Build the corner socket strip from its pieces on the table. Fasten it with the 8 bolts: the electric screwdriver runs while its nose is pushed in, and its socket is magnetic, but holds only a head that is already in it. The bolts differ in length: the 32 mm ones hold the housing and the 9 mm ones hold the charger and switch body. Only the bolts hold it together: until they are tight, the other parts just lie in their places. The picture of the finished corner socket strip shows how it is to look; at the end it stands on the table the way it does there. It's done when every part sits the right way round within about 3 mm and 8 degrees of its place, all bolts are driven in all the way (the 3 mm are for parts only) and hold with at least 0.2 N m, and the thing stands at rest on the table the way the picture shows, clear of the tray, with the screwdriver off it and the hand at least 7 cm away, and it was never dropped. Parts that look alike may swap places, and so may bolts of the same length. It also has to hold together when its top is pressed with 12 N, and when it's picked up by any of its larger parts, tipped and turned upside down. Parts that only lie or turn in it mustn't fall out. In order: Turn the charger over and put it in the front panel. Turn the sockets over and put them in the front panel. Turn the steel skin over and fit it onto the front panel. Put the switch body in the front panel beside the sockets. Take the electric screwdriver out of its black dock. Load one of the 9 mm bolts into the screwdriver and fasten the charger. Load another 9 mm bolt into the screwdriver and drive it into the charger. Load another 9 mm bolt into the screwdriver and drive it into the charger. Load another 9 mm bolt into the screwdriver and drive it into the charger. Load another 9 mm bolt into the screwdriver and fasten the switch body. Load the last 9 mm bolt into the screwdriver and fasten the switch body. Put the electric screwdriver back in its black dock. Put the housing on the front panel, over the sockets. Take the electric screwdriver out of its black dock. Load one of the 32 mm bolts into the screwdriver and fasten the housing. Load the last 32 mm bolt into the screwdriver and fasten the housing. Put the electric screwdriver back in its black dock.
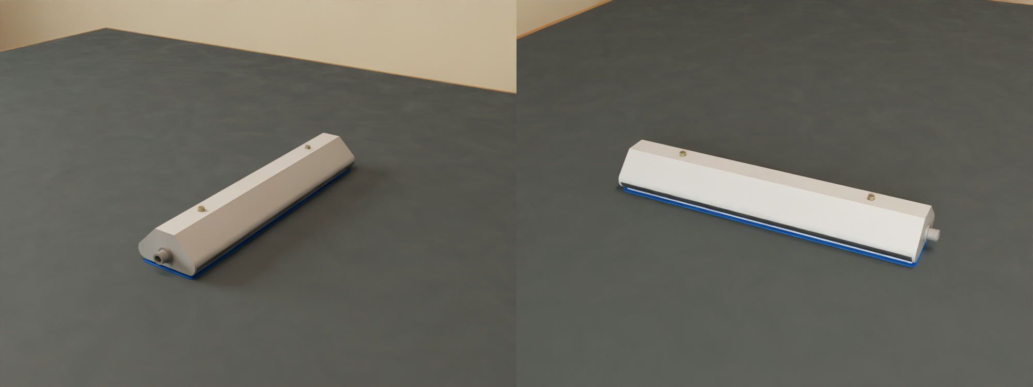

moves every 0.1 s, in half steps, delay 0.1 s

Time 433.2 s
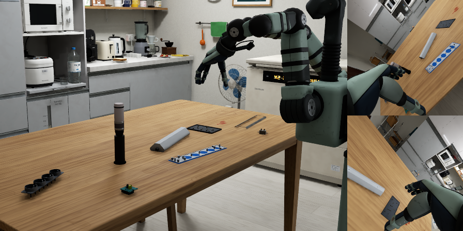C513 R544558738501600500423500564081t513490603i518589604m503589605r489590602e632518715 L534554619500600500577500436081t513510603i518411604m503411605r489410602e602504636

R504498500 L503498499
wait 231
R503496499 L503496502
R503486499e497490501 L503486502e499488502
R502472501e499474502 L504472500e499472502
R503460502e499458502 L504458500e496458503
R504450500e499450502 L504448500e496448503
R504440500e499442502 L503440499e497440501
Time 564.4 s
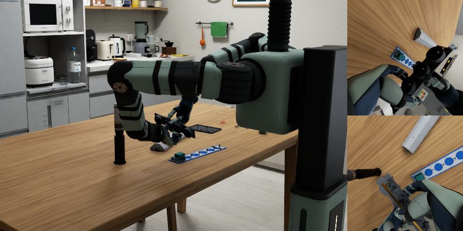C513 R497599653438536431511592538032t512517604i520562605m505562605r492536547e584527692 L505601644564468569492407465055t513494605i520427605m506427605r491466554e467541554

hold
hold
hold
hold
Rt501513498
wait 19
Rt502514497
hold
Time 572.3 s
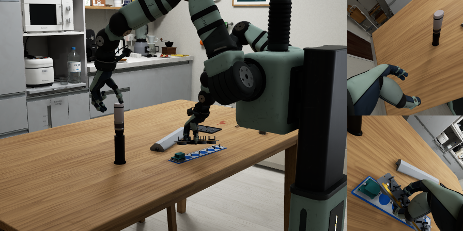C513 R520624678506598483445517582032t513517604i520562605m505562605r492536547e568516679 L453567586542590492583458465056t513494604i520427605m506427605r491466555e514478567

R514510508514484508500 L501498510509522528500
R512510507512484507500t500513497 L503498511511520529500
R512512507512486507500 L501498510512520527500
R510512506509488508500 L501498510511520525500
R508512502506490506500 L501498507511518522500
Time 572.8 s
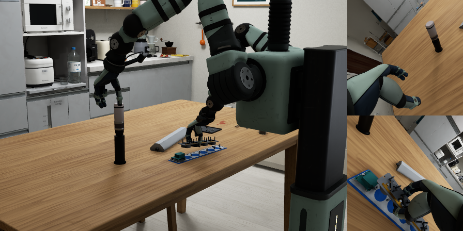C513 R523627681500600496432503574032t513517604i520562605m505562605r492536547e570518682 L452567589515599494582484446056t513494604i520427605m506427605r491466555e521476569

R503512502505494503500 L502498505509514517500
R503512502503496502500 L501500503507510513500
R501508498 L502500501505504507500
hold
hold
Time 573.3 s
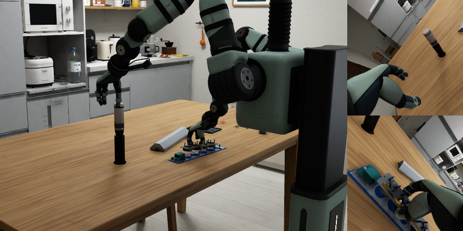C513 R524630681498600500428498570032t512517604i520562605m505562605r492536547e571521683 L451567591500600500577500436056t513494604i520427605m506427605r491466555e522475568

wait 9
Rt501513497
hold
hold
hold
hold
hold
hold
hold
R501498498502502497500
R499500497503502495500
hold
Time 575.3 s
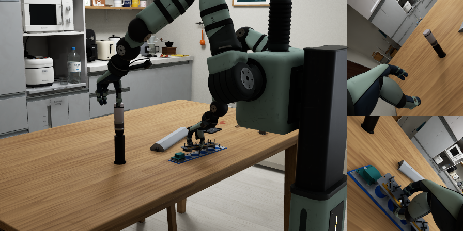C513 R524630681498600500429499570032t512517604i520562605m505562605r492536547e570521683 L451567591500600500577500436056t513494604i520427605m506427605r491466555e522475567

R501502498
R503504499501500498500
R503506499
R501506498
R501504498
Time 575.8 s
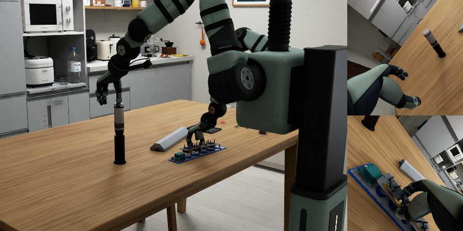C513 R524631681501600501429500570032t512517604i520562605m505562605r492536547e568522682 L451567591501600500577500436056t513494604i520427605m506427605r491466555e522475567

R503504499
R503504499
R503502499
R503500499
R504500500i499494499
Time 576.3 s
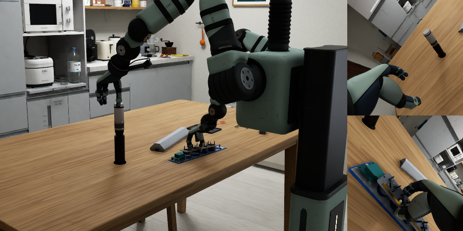C513 R524633681501600501429500570032t512517604i520562605m505562605r492536547e568523682 L451567591501600500577500436056t513494604i520427605m506427605r491466555e522475567

R503502502503500499500
R502502501
R501504498504500497500
R501504498505500496500
R501504498
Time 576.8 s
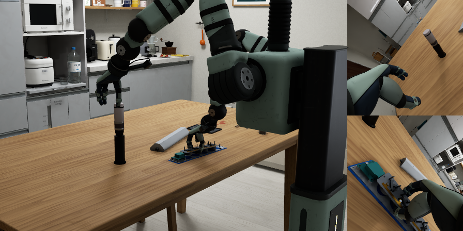C513 R524633682501600503429499570032t513517604i520562605m506562605r492536547e567524681 L451567591501600500577500436056t513494604i520427605m506427605r491466555e522475567

R501504498502500497500
R501504498504500497500
R499502497
R499502497501500498500
hold
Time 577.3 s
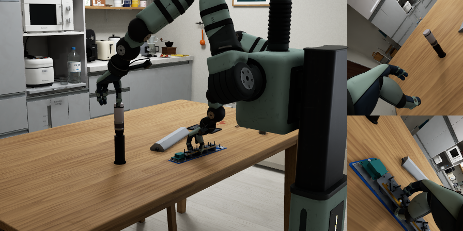C513 R524635681504600506429499570032t513517604i520562605m506562605r492536547e564525680 L451567591501600500577500436056t513494604i520427605m506427605r491466555e522475567

hold
hold
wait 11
R502498501500498500500
hold
R502500501
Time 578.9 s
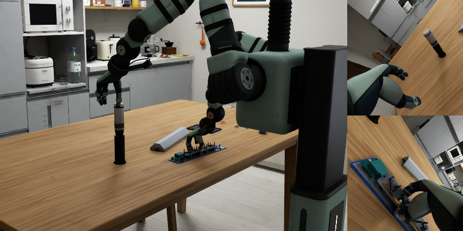C513 R524635681505600506428500570032t513517604i520562605m506562605r492536547e564525679 L451567591501600500577500436056t513494604i520427605m506427605r491466555e522475567

R500502500
R501502498
R501502498
hold
hold
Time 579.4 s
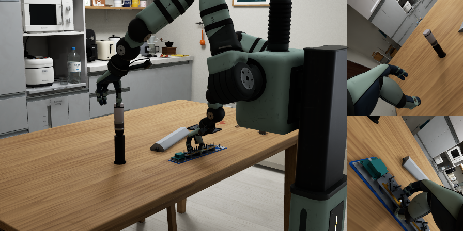C513 R524636682505600506428500569032t513517604i520562605m506562605r492536547e564525680 L451567591501600500577500436056t513494604i520427605m506427605r491466555e522475567

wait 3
Rt500509499i499496500m500495499
Rt500502500i500499500m500499500
Rt500499500i500501500m500501500
hold
Rt500499500i500501500m500501500
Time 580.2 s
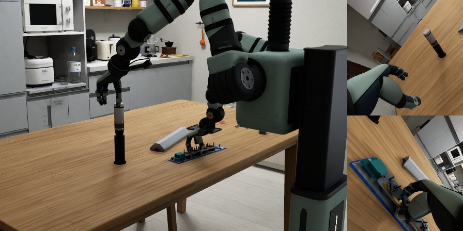C513 R524636682505600506428500569033t512517604i520562605m506563605r492536547e564525680 L451567591501600500577500436056t513494604i520427605m506427605r491466555e522475567

Rt500499500i500502500
Rt500497500i500505500m500504500
Rt501494500i500507500m500505500r500499503
Rt500495500i500509500r500498505
Rt500497500i500509500r500498506
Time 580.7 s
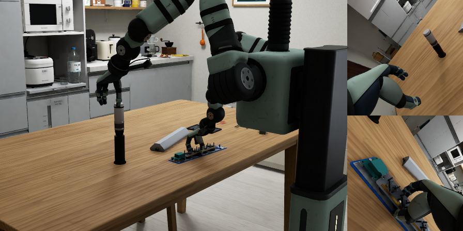C513 R524636681505600506428500569040t512512604i520564605m506567605r492536547e564526680 L451567591501600500577500436056t513494604i520427605m506427605r491466555e522475567

Ri500510500r500499505
Rr500500504
Rt500499500i500512500m500502500
R499498502t500497500i500516500m500505500e506504506
R498496503i500517500m500506500
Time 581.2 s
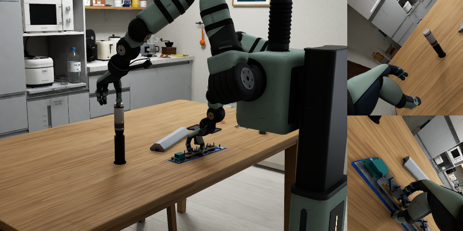C513 R524636681505600506428500569045t512509604i520566605m505569605r492534555e564526680 L451567591500600500577500436056t513494604i520427605m506427605r491466555e522475568

R498496503502500501500t500497500i501518499m500503500
R497498505i501518499
Ri500502500m500499500
Ri500492501
Ri500490501
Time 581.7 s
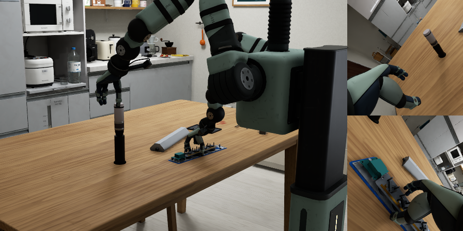C513 R524636682505600506428499569060t512506604i520583604m505573605r492534555e564526680 L451567591501600500577500436056t513494604i520427605m506427605r491466555e522476567

Ri500493500
hold
hold
hold
hold
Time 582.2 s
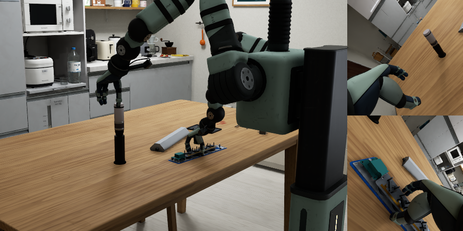C513 R524635682505600506428499569055t512506604i520573605m505573605r492534555e564526680 L451567591501600500577500436056t513494604i520427605m506427605r491466555e522475567

hold
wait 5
R500498496
R496498486
R488498477
R478500469
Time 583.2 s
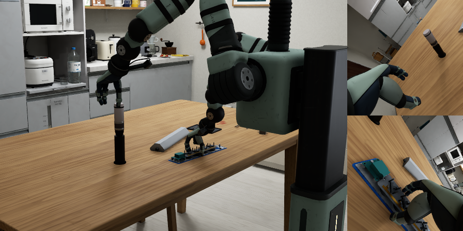C513 R523635680505600506428499569055t512506604i520573605m505573605r492534555e563526679 L451567591501600500577500436056t513494604i520427605m506427605r491466555e522475567

R475500467
R477500471
R484500480
R491500488
hold
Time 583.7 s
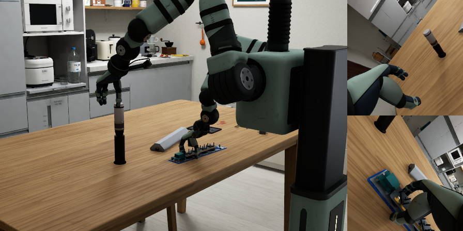C513 R517636673505600506428499569055t512506604i520573605m505573605r492534555e557528674 L451567591501600500577500436056t513494604i520427605m506427605r491466555e522476567

hold
hold
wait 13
R499500502
R497502505
R496502507
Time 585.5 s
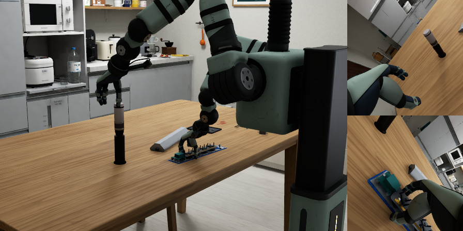C513 R517636674505600506428499569055t512506604i520573605m505573605r492534555e557528674 L451567591501600500577500436056t513494604i520427605m506427605r491466555e522475567

R496500507
hold
R499498502
R498498499
R497498501
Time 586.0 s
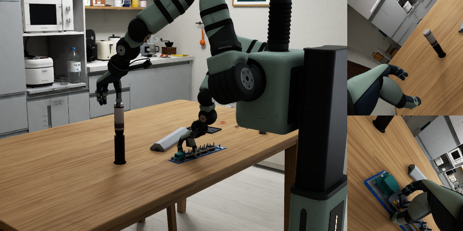C513 R516636675505600506428499569055t512506604i520573605m505573605r492534555e557528674 L451567591501600500577500436056t513494604i520427605m506427605r491466555e522475567

hold
R499498502
hold
Rt501501500
hold
Rt501502500
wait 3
Rt500502501
hold
hold
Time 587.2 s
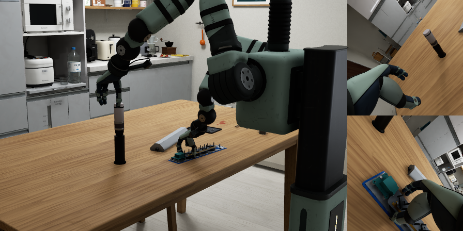C513 R515636675505600506428499569055t513506604i520573605m505573605r492534555e557528674 L451567591501600500577500436056t513494604i520427605m506427605r491466555e522476567

R502500501
hold
hold
hold
Rt501502499
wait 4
R500498500
R499500502t500501500
hold
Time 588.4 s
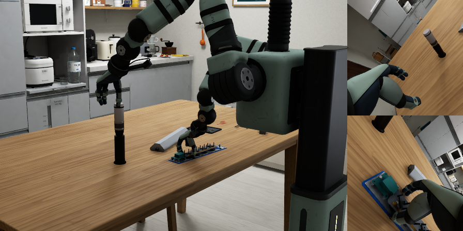C513 R515636675505600506428499569054t513506604i520573605m505573605r492534555e557528674 L451567591501600500577500436056t513494604i520427605m506427605r491466555e522476567

hold
hold
Rt499501501
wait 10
Rt500501499
hold
hold
hold
hold
R506500501
R520500509
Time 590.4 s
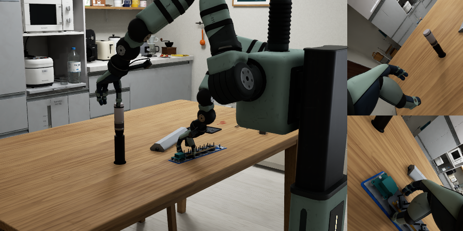C513 R515636676505600506428499569054t513506604i520573605m505573605r492534555e557528674 L451567591501600500577500436056t513494604i520427605m506427605r491466555e522476567

R536500522t500501501
R551500536t499500501
R560500548
R569498557
R570498560
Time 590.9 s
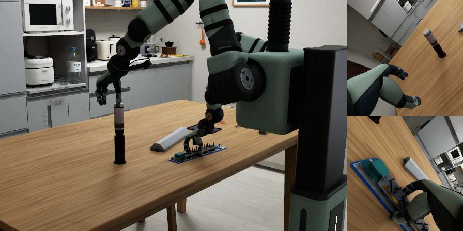C513 R524636683505600506428499569054t513506605i520573605m505573605r492534555e564526680 L451567591501600500577500436056t513494604i520427605m506427605r491466555e522476567

R561498555t500499500
R550498549e561496530
R537498537
R527498525
hold
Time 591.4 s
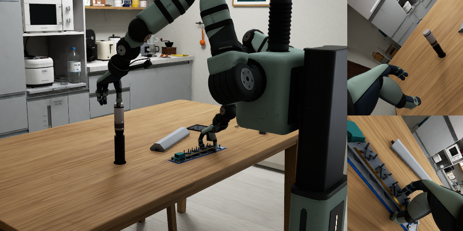C513 R538636696505600506428499569054t512506605i520573605m505573605r492534555e581524689 L451567591501600500577500436056t513494604i520427605m506427605r491466555e522476567

R504498500
hold
hold
hold
hold
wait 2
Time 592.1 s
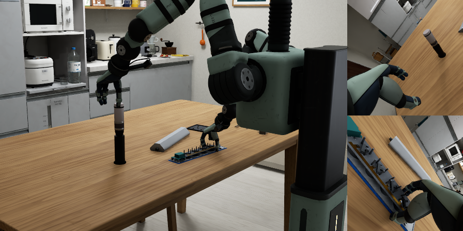C513 R540636698505600506428499569054t512506605i520573605m505573605r492534555e582523690 L451567591501600500577500436056t513494604i520427605m506427605r491466555e522476567

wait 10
R502498497
R506498494
R506496494
R505496496
R505498496
hold
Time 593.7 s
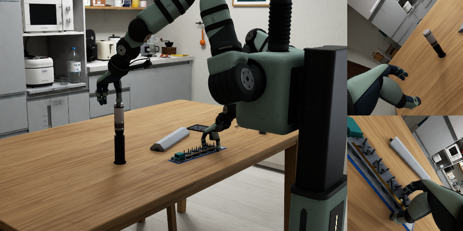C513 R541636698505600506428499569054t512506605i520573605m505573605r492534555e583523690 L451567591500600500577500436056t513494604i520427605m506427605r491466555e522476567

R503498495
hold
R502498497
R502500497
hold
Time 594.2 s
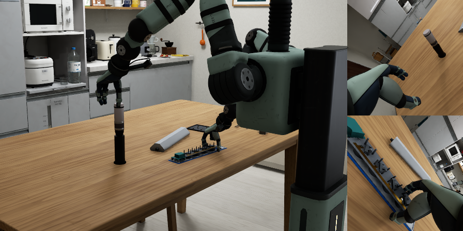C513 R542636697505600506428499569054t512506605i520573605m505573605r492534555e583523690 L451567591501600500577500436056t513494604i520427605m506427605r491466555e522476567

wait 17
R498498499
R497496501
R496490503
R498480503
R499464502
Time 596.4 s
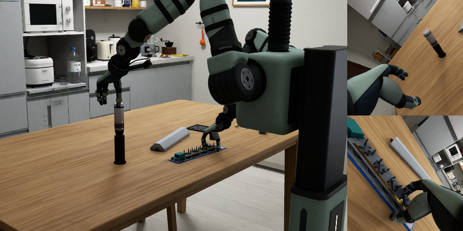C513 R541635697505600506428499569054t512506605i520573605m505573605r492534555e583522690 L451567591501600500577500436056t513494604i520427605m506427605r491466555e522476567

R500448500
R500440500
R501440498
R502460497
hold
